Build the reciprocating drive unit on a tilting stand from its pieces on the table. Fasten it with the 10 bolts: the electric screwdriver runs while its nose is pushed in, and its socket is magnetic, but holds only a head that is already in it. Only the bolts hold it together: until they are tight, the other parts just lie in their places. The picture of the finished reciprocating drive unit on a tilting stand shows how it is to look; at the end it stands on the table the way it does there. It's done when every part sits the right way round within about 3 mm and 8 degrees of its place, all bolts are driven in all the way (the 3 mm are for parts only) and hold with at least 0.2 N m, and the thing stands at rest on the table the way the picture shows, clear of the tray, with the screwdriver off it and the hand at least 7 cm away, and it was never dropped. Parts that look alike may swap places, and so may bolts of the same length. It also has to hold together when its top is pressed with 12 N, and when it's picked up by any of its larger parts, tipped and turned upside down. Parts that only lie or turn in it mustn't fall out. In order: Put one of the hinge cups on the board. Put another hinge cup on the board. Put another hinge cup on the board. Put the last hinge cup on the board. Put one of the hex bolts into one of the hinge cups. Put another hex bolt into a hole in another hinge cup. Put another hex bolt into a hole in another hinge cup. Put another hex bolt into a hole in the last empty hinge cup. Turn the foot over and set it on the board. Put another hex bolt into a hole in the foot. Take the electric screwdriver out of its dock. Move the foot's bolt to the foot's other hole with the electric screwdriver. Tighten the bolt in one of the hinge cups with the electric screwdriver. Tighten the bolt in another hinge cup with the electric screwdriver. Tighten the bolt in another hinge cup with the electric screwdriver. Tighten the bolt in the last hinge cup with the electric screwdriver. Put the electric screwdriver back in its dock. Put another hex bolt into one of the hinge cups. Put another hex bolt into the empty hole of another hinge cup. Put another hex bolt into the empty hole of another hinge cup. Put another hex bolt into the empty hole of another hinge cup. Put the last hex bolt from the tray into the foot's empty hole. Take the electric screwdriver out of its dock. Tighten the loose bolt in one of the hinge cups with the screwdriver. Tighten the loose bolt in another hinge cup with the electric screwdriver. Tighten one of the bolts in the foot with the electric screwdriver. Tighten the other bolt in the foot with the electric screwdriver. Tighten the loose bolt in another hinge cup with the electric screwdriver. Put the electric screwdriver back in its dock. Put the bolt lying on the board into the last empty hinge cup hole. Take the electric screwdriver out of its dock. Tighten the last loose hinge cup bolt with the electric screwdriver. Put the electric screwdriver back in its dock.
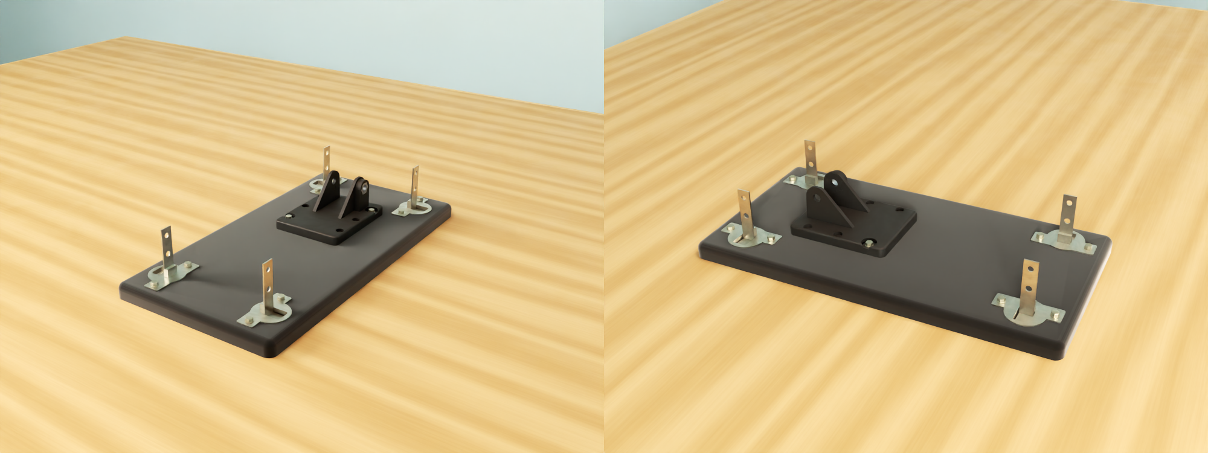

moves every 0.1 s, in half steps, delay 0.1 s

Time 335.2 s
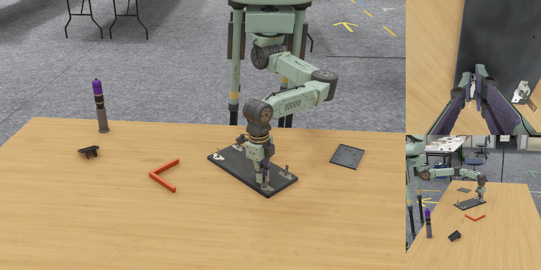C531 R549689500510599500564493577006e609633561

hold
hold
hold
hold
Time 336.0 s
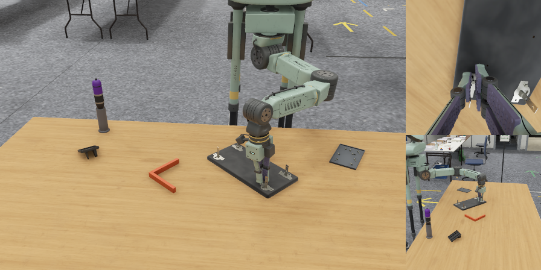C531 R549689500510599500564493577006e609633561

R498502501
R498504501
hold
R500502502
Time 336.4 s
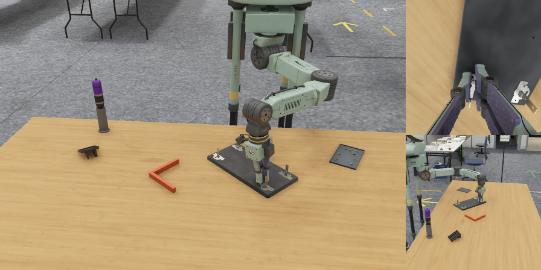C531 R549689500511599500564493577006e609633561

hold
R500504500
hold
R500502498
hold
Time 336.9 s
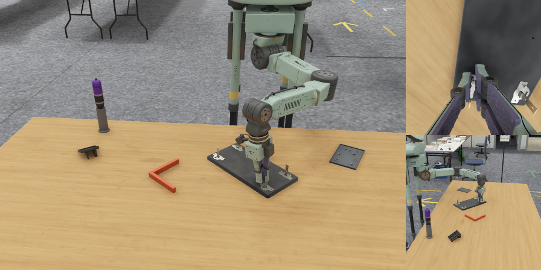C531 R549689500510599500564493577006e609633561

hold
R498504500
hold
hold
